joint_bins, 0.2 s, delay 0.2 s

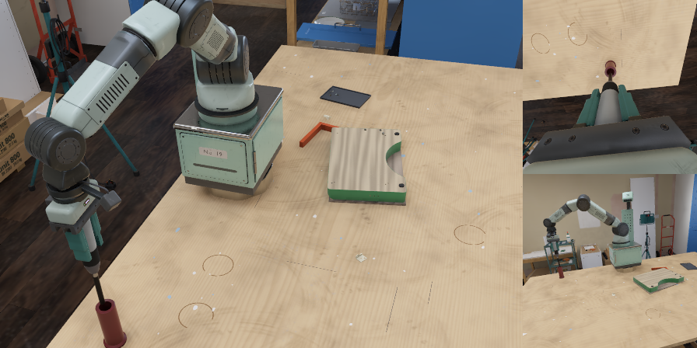R joints 76 47 -31 78 27 63 64, -39 -600 1025, 2 1 -100, 7 -100 0, 32. Camera 557 -1236 1749, -30 76 -58, 94 34 -5

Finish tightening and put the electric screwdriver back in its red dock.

129 132 130 131 130 121 126 0
